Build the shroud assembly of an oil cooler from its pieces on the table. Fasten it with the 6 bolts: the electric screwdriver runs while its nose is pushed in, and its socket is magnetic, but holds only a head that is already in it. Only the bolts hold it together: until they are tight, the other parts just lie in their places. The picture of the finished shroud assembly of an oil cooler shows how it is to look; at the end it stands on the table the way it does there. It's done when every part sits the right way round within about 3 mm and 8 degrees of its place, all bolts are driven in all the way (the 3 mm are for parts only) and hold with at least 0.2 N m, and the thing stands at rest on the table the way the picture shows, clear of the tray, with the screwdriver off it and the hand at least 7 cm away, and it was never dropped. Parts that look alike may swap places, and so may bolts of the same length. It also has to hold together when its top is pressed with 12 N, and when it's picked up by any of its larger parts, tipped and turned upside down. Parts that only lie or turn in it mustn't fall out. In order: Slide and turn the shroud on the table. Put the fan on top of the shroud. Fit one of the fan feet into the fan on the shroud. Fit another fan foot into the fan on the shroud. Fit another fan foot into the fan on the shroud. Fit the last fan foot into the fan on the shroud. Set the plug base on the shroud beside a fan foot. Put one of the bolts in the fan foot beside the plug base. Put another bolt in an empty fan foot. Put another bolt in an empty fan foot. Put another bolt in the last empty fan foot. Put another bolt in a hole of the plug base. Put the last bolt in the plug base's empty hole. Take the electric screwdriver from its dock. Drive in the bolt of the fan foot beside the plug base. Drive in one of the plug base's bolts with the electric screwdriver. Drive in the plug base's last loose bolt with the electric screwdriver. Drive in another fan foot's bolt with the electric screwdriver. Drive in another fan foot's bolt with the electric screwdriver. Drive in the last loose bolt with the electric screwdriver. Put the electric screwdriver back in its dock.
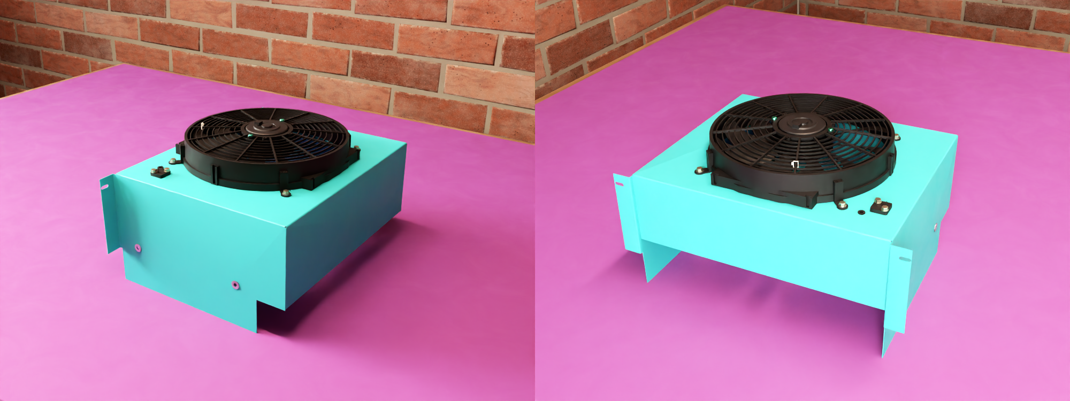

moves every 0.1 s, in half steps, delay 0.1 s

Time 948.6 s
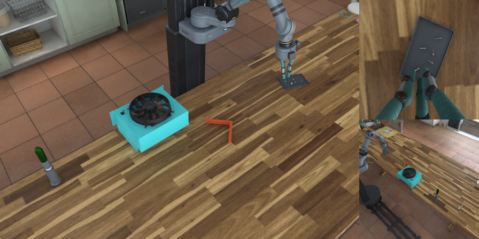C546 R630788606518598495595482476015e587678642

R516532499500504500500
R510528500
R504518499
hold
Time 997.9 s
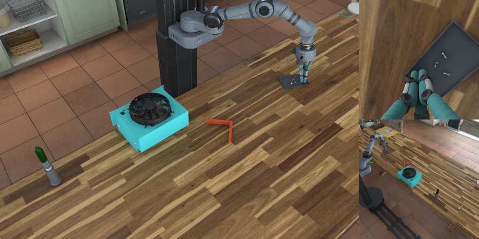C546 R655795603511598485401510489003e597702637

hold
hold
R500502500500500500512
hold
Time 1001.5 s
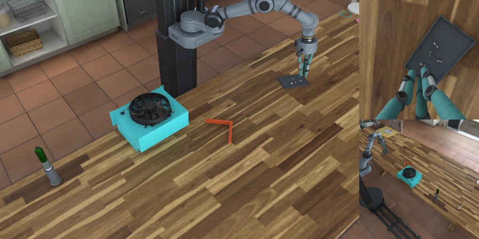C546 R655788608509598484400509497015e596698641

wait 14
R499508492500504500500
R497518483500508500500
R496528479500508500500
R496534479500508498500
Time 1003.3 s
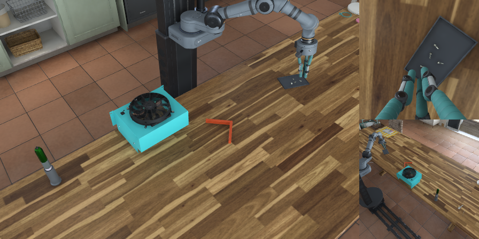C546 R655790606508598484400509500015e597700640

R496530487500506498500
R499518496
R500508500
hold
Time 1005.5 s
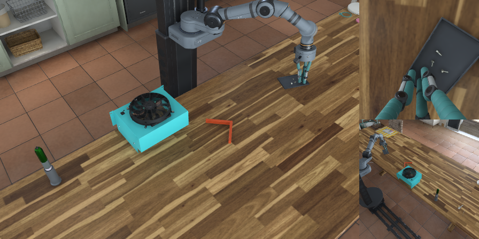C546 R654796603509598484401509504015e598703637

hold
hold
R500500500500500500492
hold
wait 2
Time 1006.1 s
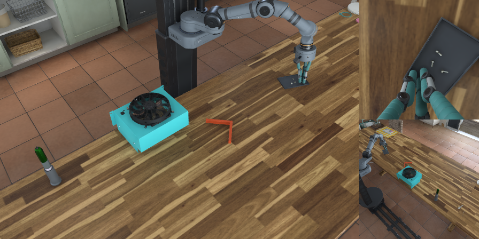C546 R654796603509598484401509504010e598703637

hold
R502500500500500500497
R502502500500500500497
R500502500500500500497
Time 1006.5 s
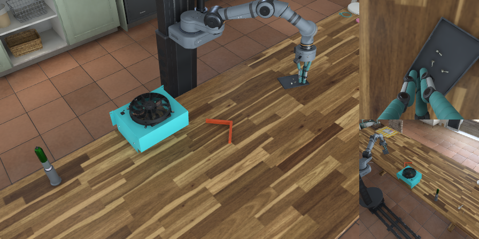C546 R655796603509598484401509504009e598703637

R498500500500500500497
R498500500500500500497
R500500500500500500497
R500498500500500500497
R500494500
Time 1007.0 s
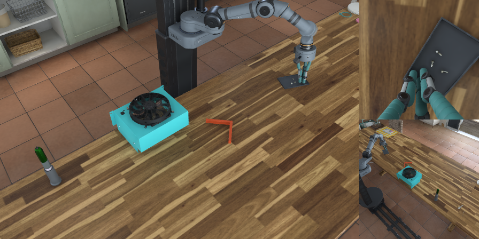C546 R654796603509598484401509504009e598703637

R500486500
R500482500
R500482500
R500486498
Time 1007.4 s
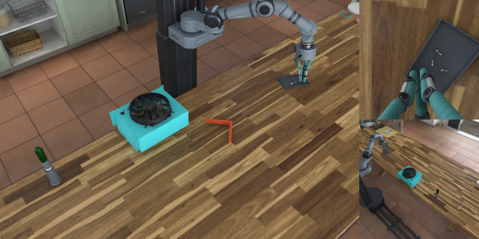C546 R654794603509598484401509504009e597702638

hold
hold
hold
hold
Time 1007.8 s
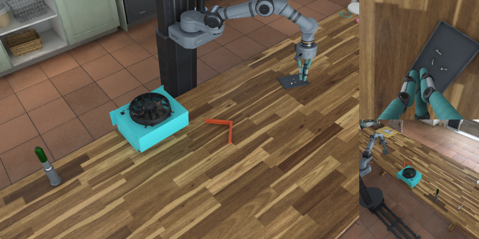C546 R654792603509598484401509504009e597701638

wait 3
R500494500
R500484502
R497474506502506500500
R489470514508516499500
R484468520514528499500
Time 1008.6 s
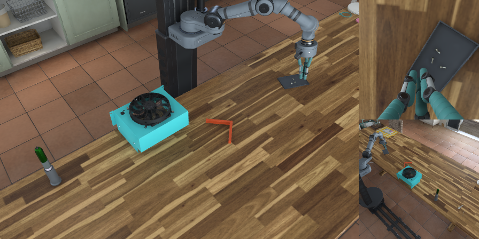C546 R654789604508598484401509506009e596700638

R480468521521540496500
R480468523525548494500
R477468528529552497500
R476464532529552497500
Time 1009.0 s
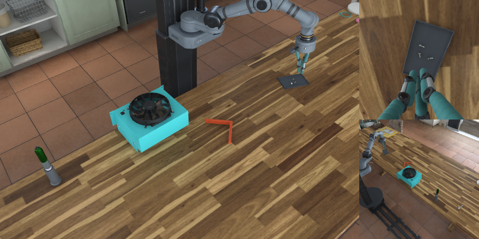C546 R650782608509600496407510535009e592694636

R476462532527552495500
R476460532527552495500
R476460530527552495500
R479460529529552499500
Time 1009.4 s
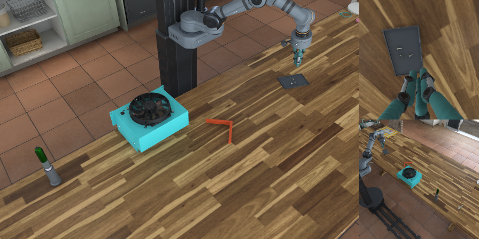C546 R645773615514598512429502570009e585686635

R479460529530550503500
R478462531531548508500
R474464532532546512500
R474462532534546514500
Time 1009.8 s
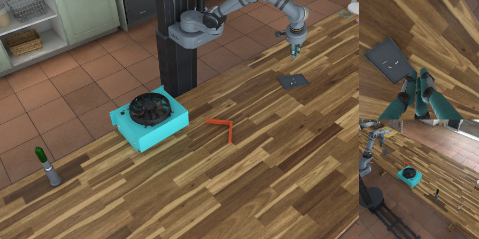C546 R640765622521594526461484591009e578680634

R476462530534546514500
R477466528534546514500
R477468526534546514500
R473470524534544514500
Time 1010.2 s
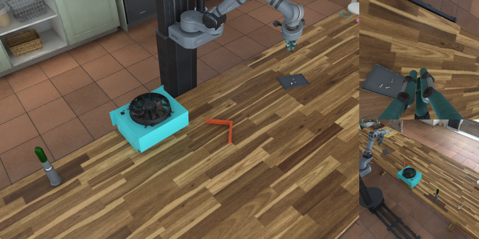C546 R635757629524588541497458591009e572676633

R469470527534542514500
R461476526533540518500
R449488521534536524500
R446496517536532529500
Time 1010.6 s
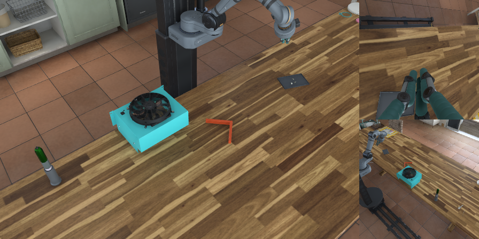C546 R628750634530579553531439573009e565672633

R451498514535532531500
R455498514537532533500
R453498514537532533500
R451500512537530531500
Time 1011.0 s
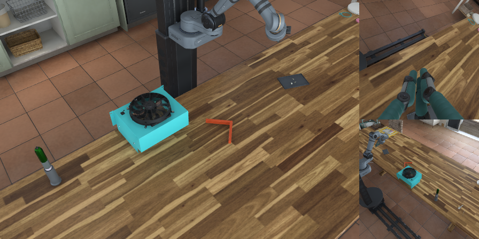C546 R617749638529570566561434543009e561672629

R454498510537532531500
R460498507537532533500
R469498501537532533500
R479498492537528533500
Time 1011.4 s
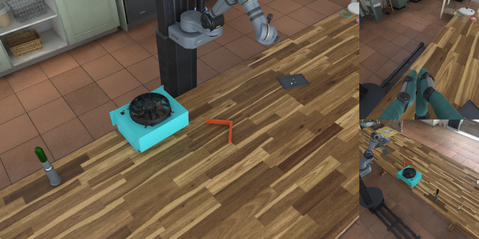C546 R607749640532557576583444507009e556673623

R488498486538522537500
R498498479537516541500
R510498469537514541500
R517498462537514541500
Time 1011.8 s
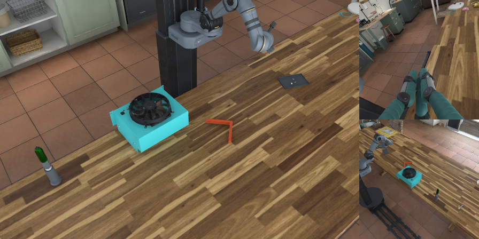C546 R604748637532543584594473479009e557680614

R522498457537516541500
R526498456537516541500
R526498456537516541500
R526498458536516539500
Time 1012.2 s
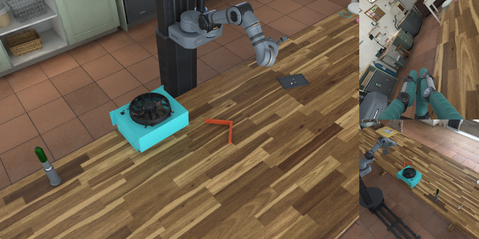C546 R609748628530528591593512466009e561695602

R523498461532514536500
R520498469525512529500
R514498480517508517500
R508498489511506508500
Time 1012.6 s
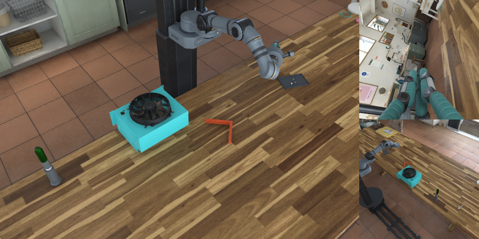C546 R614748620532514594582545465009e562710595

hold
hold
hold
hold
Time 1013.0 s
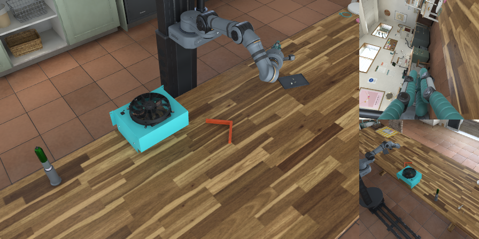C546 R615747619534511593579550465009e562712594

hold
B500496500
B499491500
B499485500
R496498497500500500500 B500479500
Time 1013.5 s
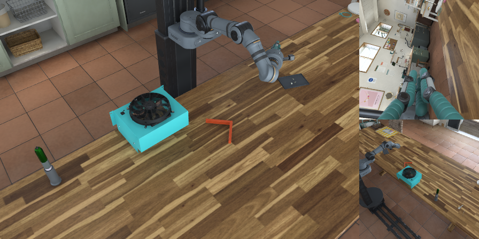C546 R614747618534511593579550465009e560712593

B500474499
B500469499
B499464500
R500500500 B499459500
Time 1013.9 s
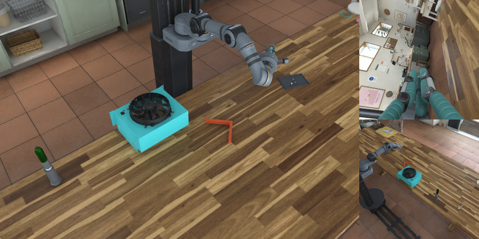C546 R604747611534511593579550465009e551712586

B500454499
B499450499
B499446499
B499443499
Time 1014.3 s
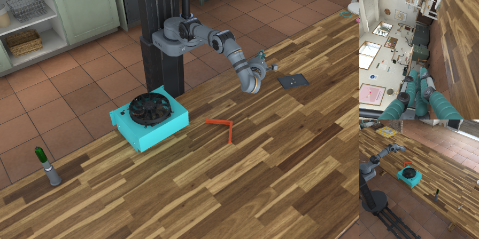C546 R588748599534511593579550465009e535712575

B499439499
B500436499
B499434499
B499432499
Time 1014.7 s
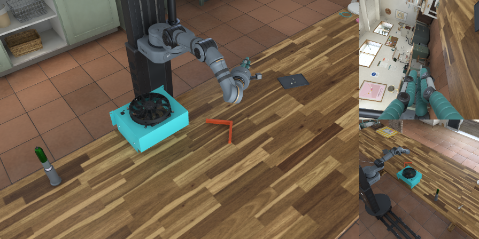C546 R567747583535511593579550464009e514712558

B499429499
B499428499
B500427499
B499427499
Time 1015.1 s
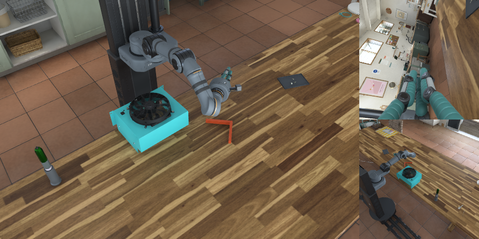C546 R541747564535511593579550464009e488712540

B499427499
B500428499
B500428499
B500429499
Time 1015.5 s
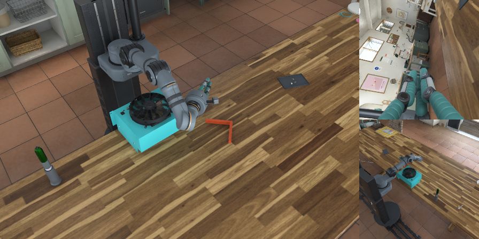C546 R515747544535511593579550464009e462712521

B499431499
B499434499
B500436500
B500439500
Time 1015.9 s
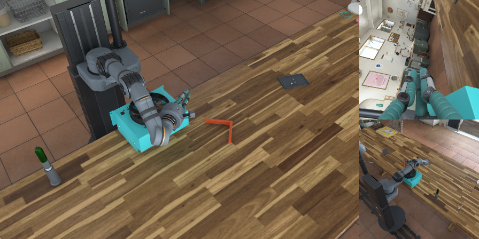C546 R490747526536511593579550464009e437712502

B500442499
B500446499
B500450499
B500454499
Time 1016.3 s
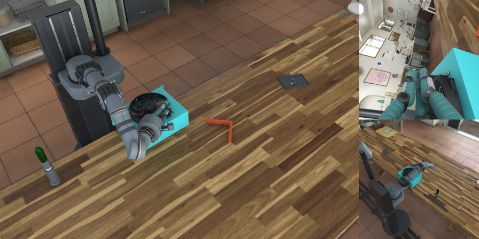C546 R469747510536511593579550464009e416712487

B500459499
B500464500
B500469500
B500474500
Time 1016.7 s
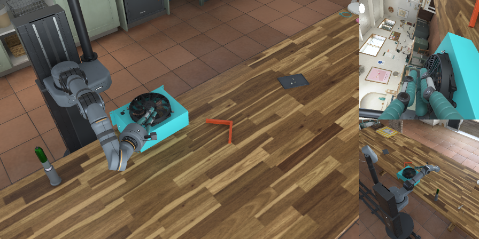C546 R454747499536511593579550463009e401712476

B500479500
B500485500
B500490499
hold
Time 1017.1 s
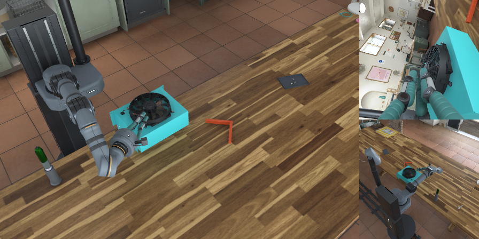C546 R447747493536511593579550463009e393712470

hold
hold
hold
hold
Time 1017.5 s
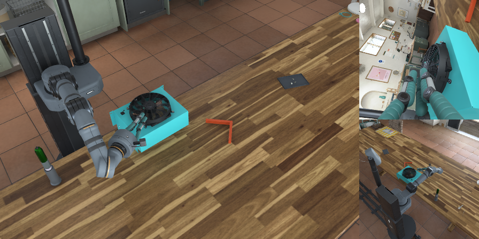C546 R446747493536511593579550463009e392712470

hold
hold
hold
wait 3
R501512506500498500500
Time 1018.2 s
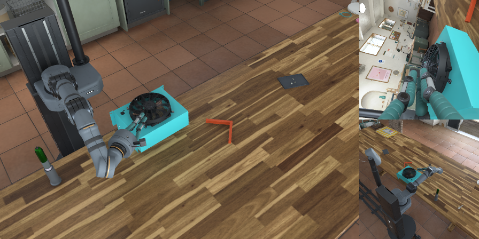C546 R446747493536511593579550463009e392712469

R502526514500496500500
R502522512
R501508504
hold
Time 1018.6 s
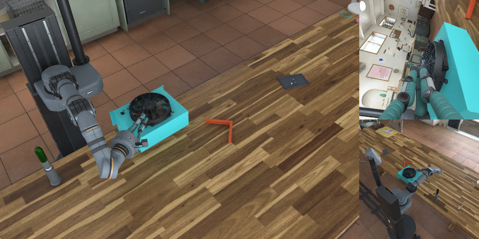C546 R446751495534511593579550465009e394714470

hold
hold
hold
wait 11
R500504500
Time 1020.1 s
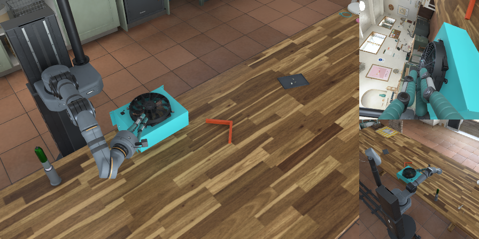C546 R446751495534511593579550465009e394714470

R500510500
R500512500
R500512500
R500512498
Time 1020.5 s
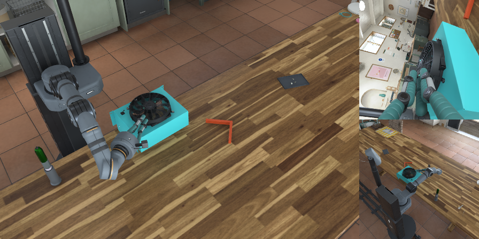C546 R446753495534511593579550465009e394715470

R500512498
R500510500
R500510500
R500512500
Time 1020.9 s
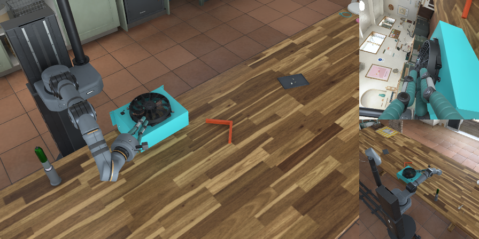C546 R446755495534511593579550465009e394717469

R500512498
R500512500
R500512500
R500512500
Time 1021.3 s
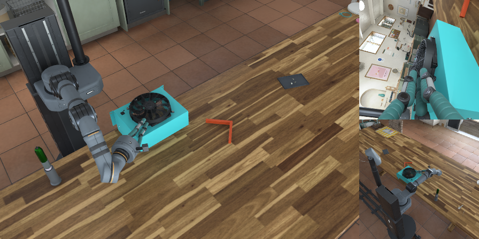C546 R446758495534511593579550465009e394719469

R500512500
R500512500
R500510500
R500508500
